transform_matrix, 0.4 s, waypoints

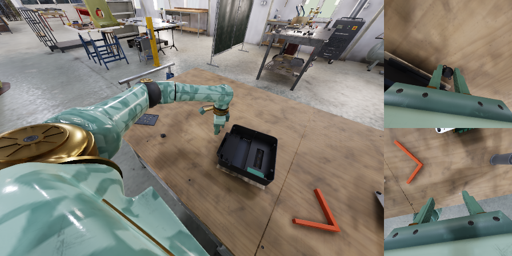R 421 -360 220, -1 1 -100, 0 -100 -1, 67. L 575 274 60, 0 0 -100, 81 58 0, 27. Base. Head 43 46. Camera 155 55 543, 51 48 -72, 68 -73 0
right matrix: 1.000 -0.002 -0.005 0.421 -0.002 -1.000 0.006 -0.360 -0.005 -0.006 -1.000 0.220; gripper: 0.067
left matrix: -0.584 0.812 0.004 0.575 0.812 0.584 0.001 0.274 -0.001 0.003 -1.000 0.060; gripper: 0.027
base: 0.000 0.000 0.000
head: 0.751 0.797

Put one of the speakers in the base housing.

right matrix: 1.000 -0.001 -0.005 0.421 -0.001 -1.000 0.005 -0.360 -0.005 -0.005 -1.000 0.220
left matrix: -0.090 0.996 -0.004 0.552 0.996 0.090 -0.001 0.246 -0.001 -0.004 -1.000 0.120; gripper: 0.000
